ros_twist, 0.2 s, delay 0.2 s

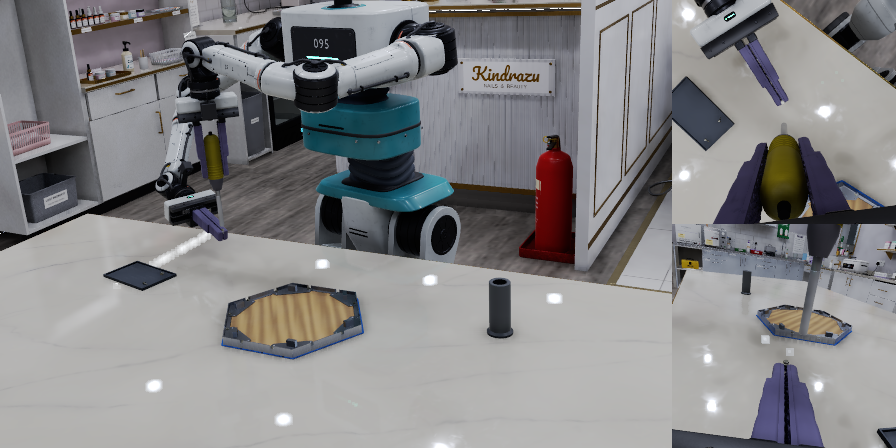R 383 -142 67, 16 96 -24, 99 -17 0, 2. L 406 -102 231, 0 1 -100, -85 52 0, 34. Base. Camera 1464 1359 721, -66 -68 -34, -70 71 -7

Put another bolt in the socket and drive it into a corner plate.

right_twist: {linear: {x: 0.000, y: 0.000, z: 0.000}, angular: {x: 0.00, y: 0.00, z: 0.00}}
right_gripper: {position: 0.000}
left_twist: {linear: {x: -0.017, y: -0.026, z: -0.015}, angular: {x: 0.01, y: 0.00, z: -0.07}}
left_gripper: {position: 0.024}
cmd_vel: {linear: {x: 0.000, y: 0.000}, angular: {z: 0.00}}
